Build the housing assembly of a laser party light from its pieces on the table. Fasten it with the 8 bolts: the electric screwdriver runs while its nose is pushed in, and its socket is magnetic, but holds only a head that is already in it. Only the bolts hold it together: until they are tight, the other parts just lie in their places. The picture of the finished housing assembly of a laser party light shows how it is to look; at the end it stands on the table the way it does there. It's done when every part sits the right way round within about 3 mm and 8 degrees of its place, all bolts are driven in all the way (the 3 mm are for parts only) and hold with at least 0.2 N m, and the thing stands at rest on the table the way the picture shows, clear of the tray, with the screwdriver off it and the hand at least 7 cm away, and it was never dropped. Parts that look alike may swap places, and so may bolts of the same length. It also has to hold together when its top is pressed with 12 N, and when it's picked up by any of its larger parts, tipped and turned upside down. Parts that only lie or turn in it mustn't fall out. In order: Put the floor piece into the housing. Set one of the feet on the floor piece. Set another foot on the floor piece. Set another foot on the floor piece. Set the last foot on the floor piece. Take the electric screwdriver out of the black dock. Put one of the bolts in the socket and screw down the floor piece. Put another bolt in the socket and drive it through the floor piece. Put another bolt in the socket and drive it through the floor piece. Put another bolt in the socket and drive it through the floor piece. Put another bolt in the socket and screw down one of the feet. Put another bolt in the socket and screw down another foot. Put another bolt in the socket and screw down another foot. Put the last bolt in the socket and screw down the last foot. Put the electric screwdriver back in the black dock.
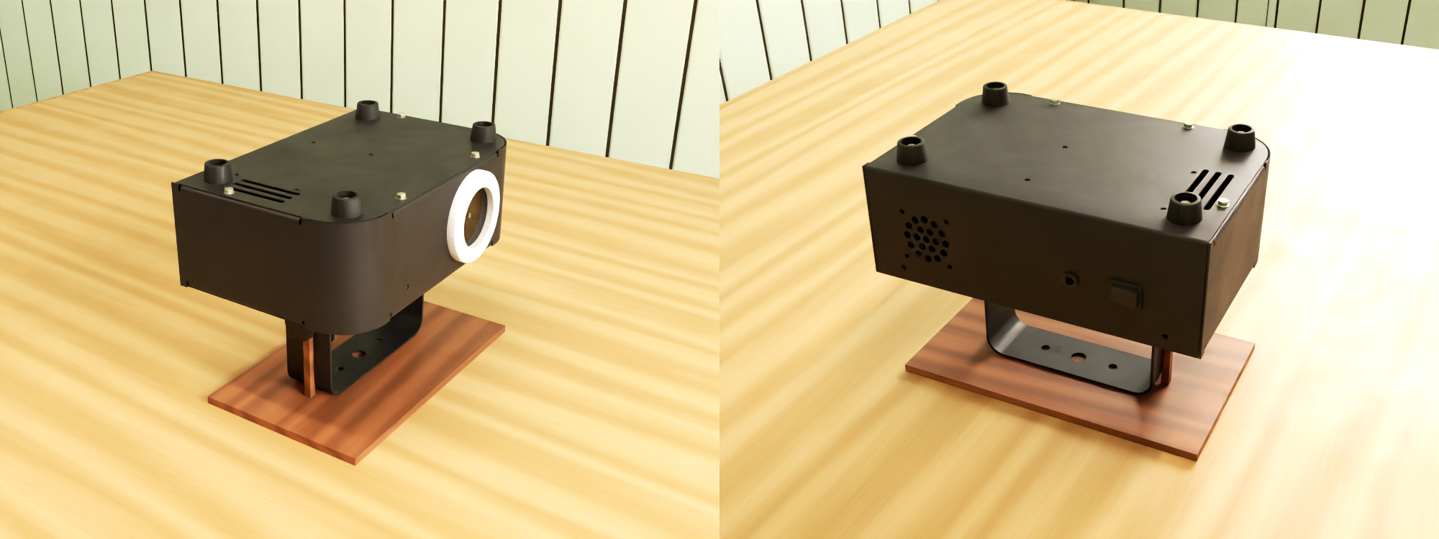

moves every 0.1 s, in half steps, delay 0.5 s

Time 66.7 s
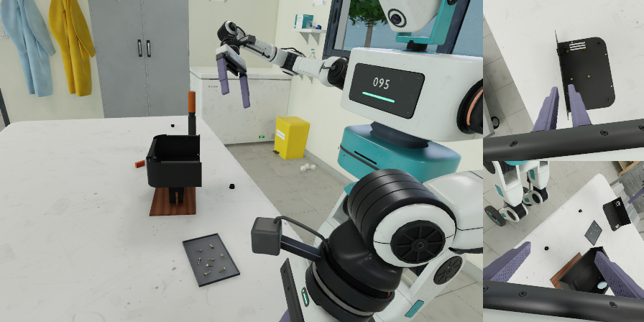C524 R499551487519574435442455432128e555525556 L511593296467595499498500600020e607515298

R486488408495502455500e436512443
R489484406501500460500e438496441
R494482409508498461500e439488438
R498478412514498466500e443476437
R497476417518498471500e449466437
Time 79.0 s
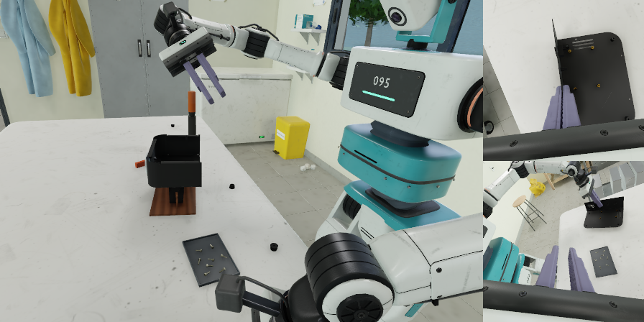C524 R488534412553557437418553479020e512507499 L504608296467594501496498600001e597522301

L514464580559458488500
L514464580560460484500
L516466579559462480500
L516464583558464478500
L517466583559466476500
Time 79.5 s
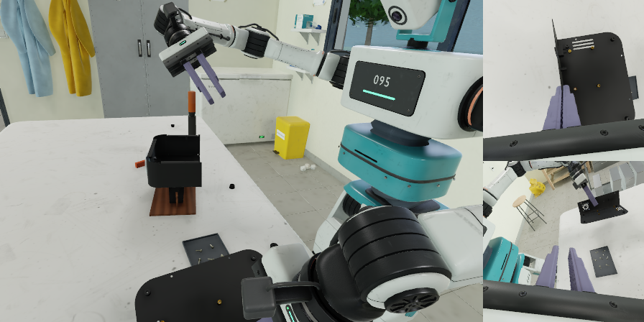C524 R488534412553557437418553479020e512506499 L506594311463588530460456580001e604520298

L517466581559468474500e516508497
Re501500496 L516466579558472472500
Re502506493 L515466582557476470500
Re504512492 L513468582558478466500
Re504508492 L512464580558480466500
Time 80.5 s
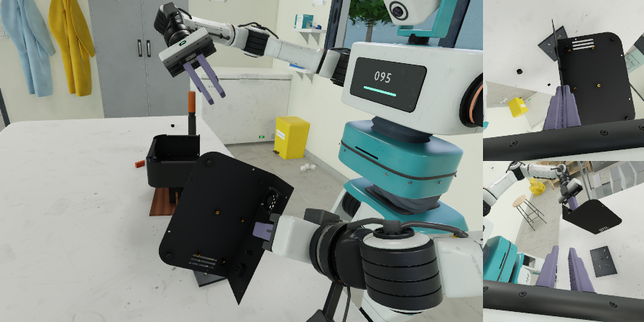C524 R488535412553557437418553479020e512505500 L514577354460544581411462477001e612526296

R532502421499498503500 L507474578554500459500
R529508431 L502476569547502465500
R524508452 L499480553534504476500
R516508471 L499488534521504487500
R508504487500500500500
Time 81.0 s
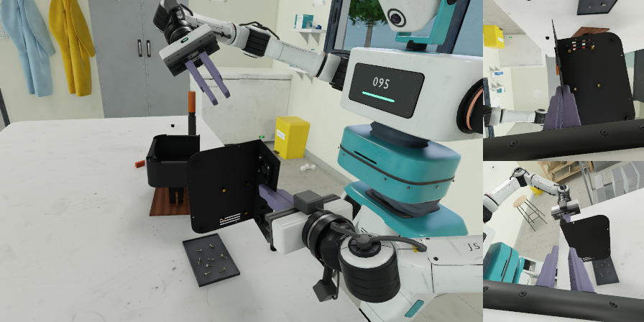C524 R492533402553558438418552478020e512505493 L517569375462512592409516461001e610531296

L501498504503500501500
L502496499
hold
hold
hold
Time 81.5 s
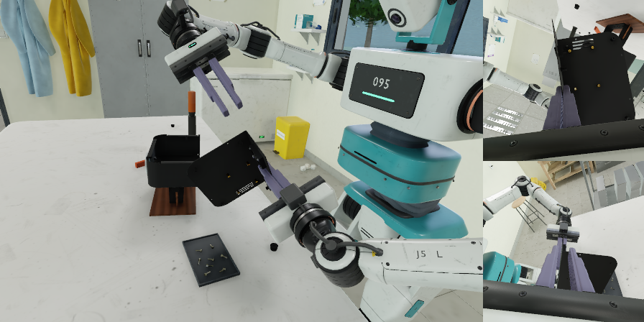C524 R498535388553558439418552477020e512505485 L517566390465491593417550474001e603539300

L500498500501500504500
R501500502
hold
hold
hold
hold
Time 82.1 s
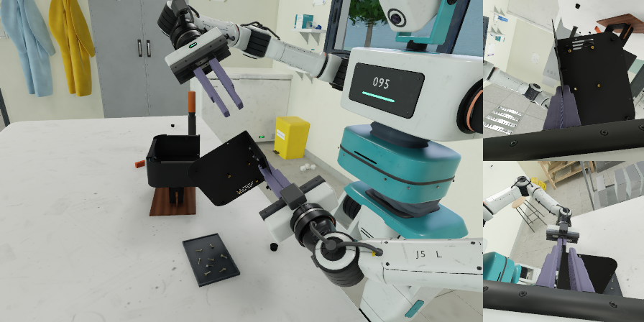C524 R498534388554558439418552477020e512505485 L517565390465491593417549473001e603539300

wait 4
R503502497
R508506491
R513512483
R517518475
R522522471498498501500
R526524470
R527528468e501502491
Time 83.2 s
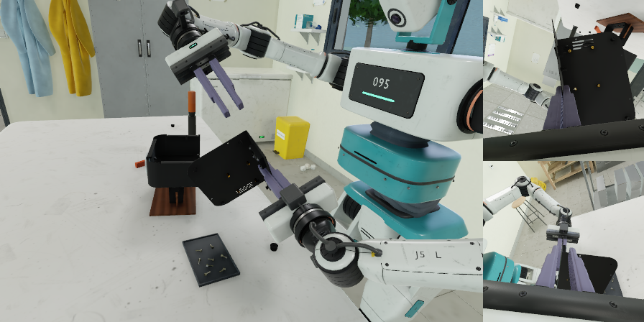C524 R498535387553558439418552477020e512505485 L517566390465491593417549473001e603540300

R530532464
R531532466501500502490
R530534469
R525528475
R518522485
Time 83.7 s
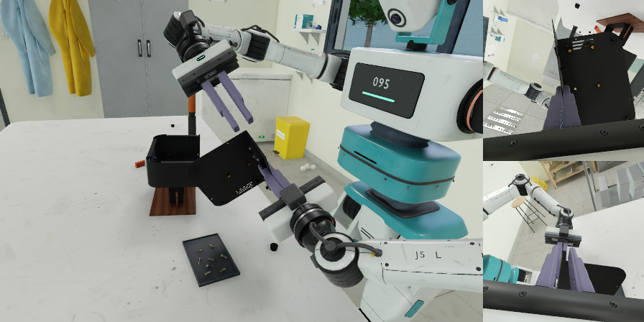C524 R504540380554558439418551476020e511507483 L517566390465491593417549473001e603540300

R512514492
R507510496
hold
R502502499
R502500499500500500490
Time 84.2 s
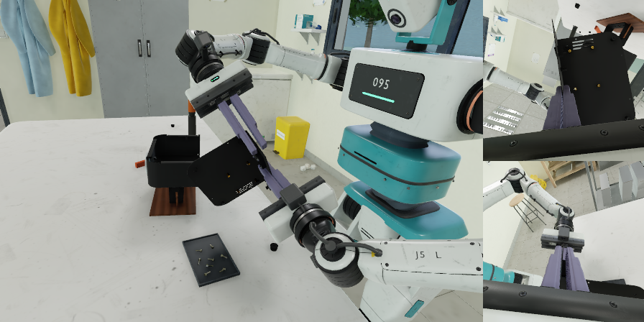C524 R511549372554558439417551476010e511509479 L517566390465491593417549473001e603540300

hold
hold
hold
hold
hold
hold
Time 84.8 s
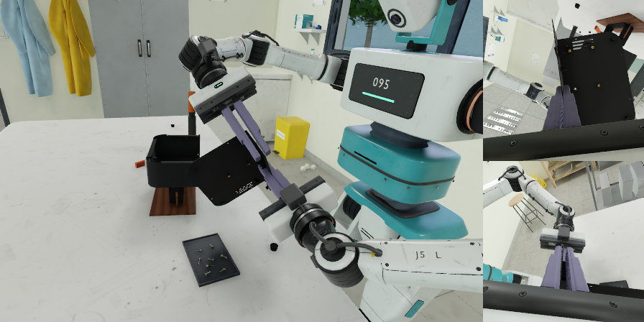C524 R513551371554558439417551476010e511510479 L517566390465491593417549473001e603540300

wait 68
L502498499500500500523
hold
hold
hold
L498502501499498503500
hold
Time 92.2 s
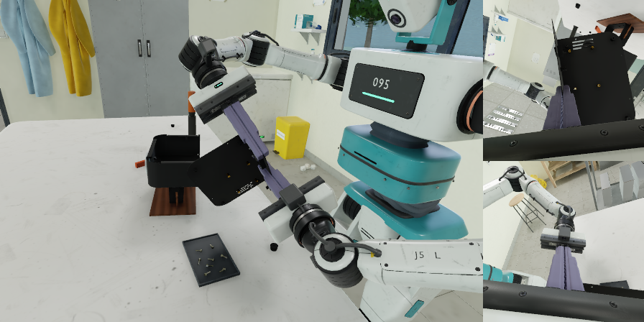C524 R513551371554558439417551476001e511510479 L517566390465490593417549474001e602540300

R501494502 L501502497
R497494505 L506504487
R496492508 L510504473
R498486511 L516506454
R501482516503500501500 L520506447
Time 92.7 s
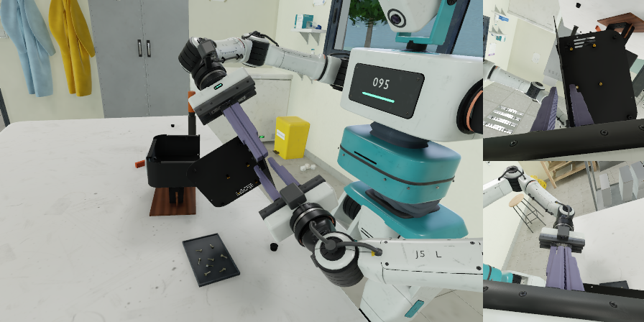C524 R513551371554558439417551476001e511511479 L517565390465490593417549474024e603540300

R518478530508500506500 L518504454
R534476543517498511500 L513502470
R535482560525496519500 L506502487
R526494571531496523500
R514506578534496524500e525436525 L500500500
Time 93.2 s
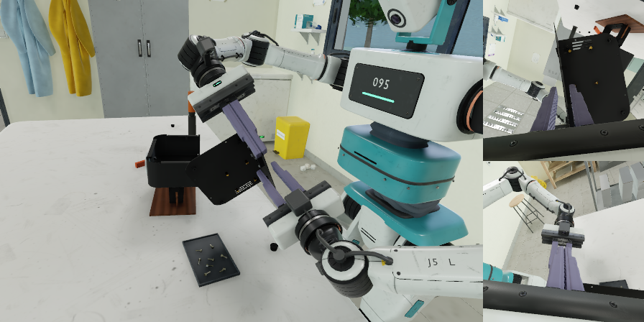C524 R512550372554558439417551476001e511510480 L519566384465490593417549473024e606539298

R504518579536496524500
R491526579536494526500
R482532578536494526500
R474538574536494524500e518466496
R469544572535494522500
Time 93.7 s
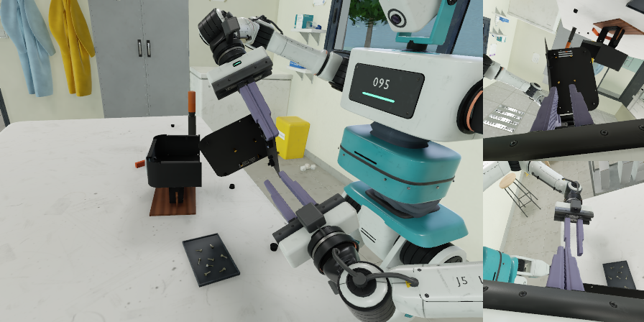C524 R519545385546573450412543482001e514498489 L522567377465490593417549473024e610538297

R463546565535494522500
R459548560533496523500
R457552555533496523500
R453554550530496521500e503494465
R451558542530496519500
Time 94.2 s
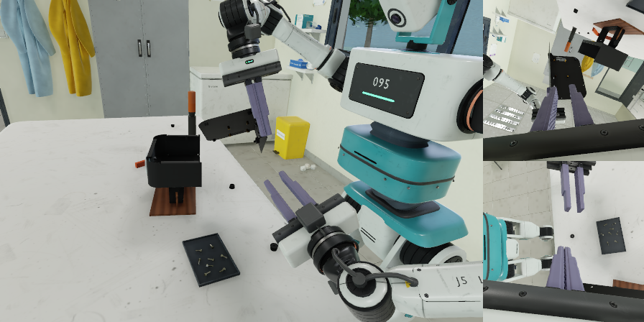C524 R516553406529593477404527489001e519487493 L522567377465490593417549473024e610538297

R446560535527496516500
R444562523524496515500
R444564515520498514500
R447562505515498512500e480548460
R451556500511498509500
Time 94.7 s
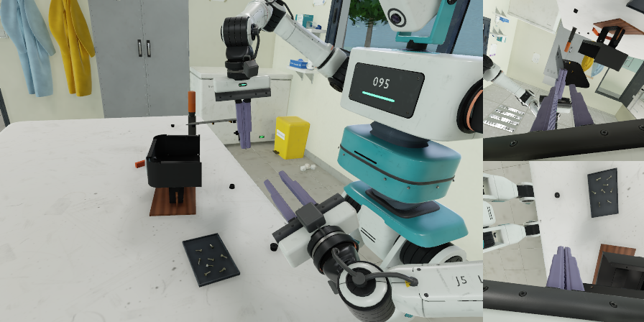C524 R505567421511599506401511490001e520485488 L522567377465490593417549473024e610538297

R468542498508500506500
R483524499
R494510500
R498504501e496508499
R501500502504500505500
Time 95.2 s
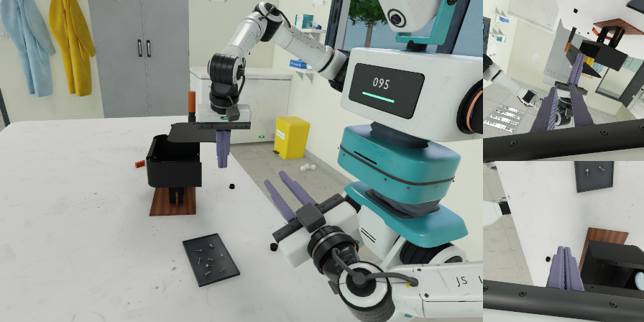C524 R490585427499597523401502488001e516493477 L522567377465490593417549473024e610538297

hold
hold
R500496500505500503500
R500496500
hold
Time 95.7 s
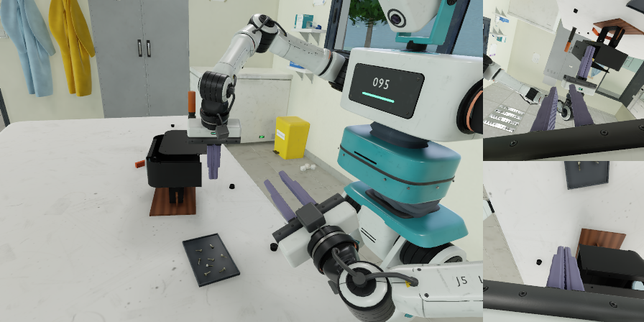C524 R486592427497597526401501488001e514500474 L522567377465490593417549473024e610538297

hold
hold
hold
hold
hold
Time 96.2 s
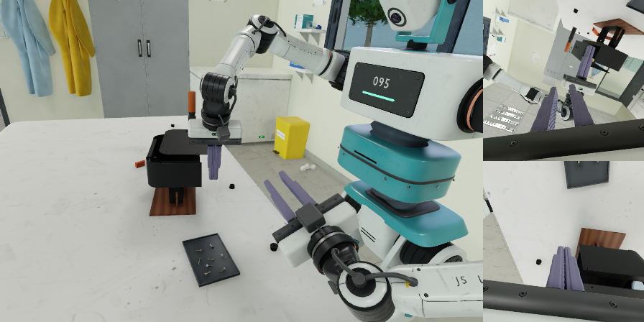C524 R486592427496596526401499488001e514500474 L522567377465490593417549473024e610538297

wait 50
R500498500
R497502499
R495506497505498503500
R494512496505496503500
R494514494
R495512497
R496508501
R499504503
R499502504
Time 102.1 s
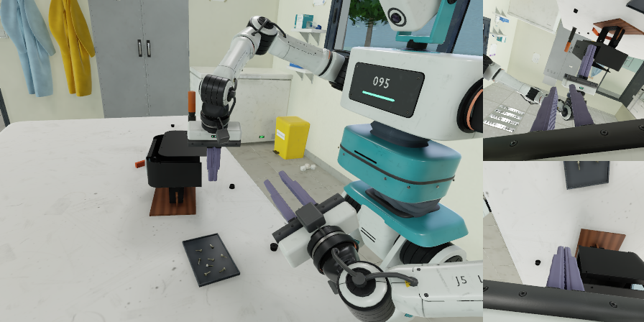C524 R485594426496596527401500487001e514501473 L522567377465490593417549473024e610538297

R499500504
R499500504
R501502504
R501502504
R499502504
